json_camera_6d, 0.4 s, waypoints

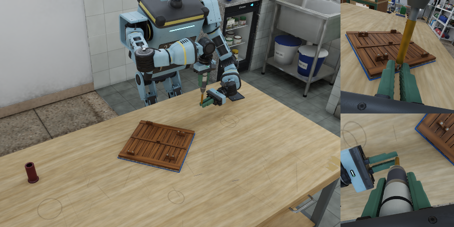R 173 -159 1778, -2 82 57, -82 31 -48, 31. L 179 -49 1859, -80 45 -40, -59 -47 65, 10. Base. Camera 1143, 3 -82 -57
{"right": {"position": [0.173, -0.159, 1.778], "rotation": [0.571, 0.473, -0.671, -0.821, 0.310, -0.480], "gripper": 0.031}, "left": {"position": [0.179, -0.049, 1.859], "rotation": [-0.103, -0.760, -0.642, -0.595, -0.470, 0.652], "gripper": 0.010}, "base": [0.000, 0.000, 0.000]}

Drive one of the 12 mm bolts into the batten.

{"right": {"position": [0.173, -0.158, 1.779], "rotation": [0.571, 0.472, -0.672, -0.821, 0.314, -0.477], "gripper": 0.001}, "left": {"position": [0.182, -0.052, 1.861], "rotation": [-0.100, -0.762, -0.640, -0.595, -0.470, 0.652], "gripper": 0.012}, "base": [0.000, 0.000, 0.000]}
